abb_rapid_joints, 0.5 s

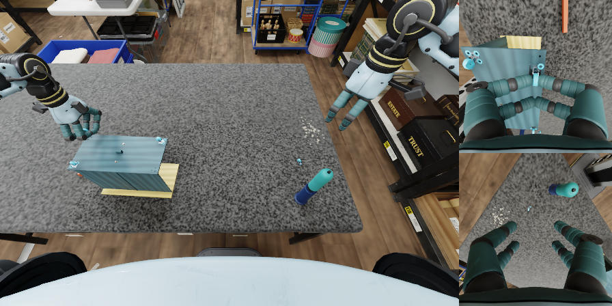R joints 89 64 -76 107 -86 103 88, 452 -289 1099, 0 0 -100, -71 71 0, 56, tips 18 -36 131, 19 36 131, -19 36 131, -19 -36 131. L joints 105 67 -120 78 -74 77 5, 489 440 971, -4 -10 -99, 100 -4 -4, 3, tips 19 9 108, 19 -10 109, -19 -7 108, -19 5 108. Torso joints 757. Base. Head 0 58. Camera 123 1 1442, 53 0 -85, 0 -100 0
T_ROB_R: MoveAbsJ [89.1,64.2,-75.6,106.8,-86.3,103.0,87.9], vmax, fine, tool0;
T_ROB_R: g_MoveTo 55.9;
T_ROB_R: Set_thumb [18.3,-36.0,131.3];
T_ROB_R: Set_index [18.6,36.1,131.2];
T_ROB_R: Set_middle [-18.6,36.1,131.1];
T_ROB_R: Set_ring [-18.6,-36.1,131.3];
T_ROB_L: MoveAbsJ [105.0,66.8,-120.4,78.1,-74.2,76.5,5.0], vmax, fine, tool0;
T_ROB_L: g_MoveTo 3.1;
T_ROB_L: Set_thumb [18.5,8.8,108.2];
T_ROB_L: Set_index [18.6,-10.5,108.7];
T_ROB_L: Set_middle [-18.6,-6.7,107.5];
T_ROB_L: Set_ring [-18.6,5.2,107.5];
Set_torso [756.8];
Set_base [0.0,0.0,0.0];
Set_head [0.1,58.1];

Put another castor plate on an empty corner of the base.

T_ROB_R: g_MoveTo 56.4;
T_ROB_R: Set_thumb [18.2,-36.3,131.2];
T_ROB_R: Set_index [18.6,36.4,131.2];
T_ROB_R: Set_middle [-18.6,36.6,131.3];
T_ROB_R: Set_ring [-18.6,-36.4,131.3];
T_ROB_L: MoveAbsJ [103.7,66.6,-120.6,77.7,-74.4,75.0,5.3], vmax, fine, tool0;
T_ROB_L: g_MoveTo 0.0;
T_ROB_L: Set_thumb [18.5,5.6,106.1];
T_ROB_L: Set_index [18.6,-5.0,105.4];
T_ROB_L: Set_middle [-18.6,-3.2,105.2];
T_ROB_L: Set_ring [-18.6,1.6,105.2];
Set_base [0.0,0.2,0.0];
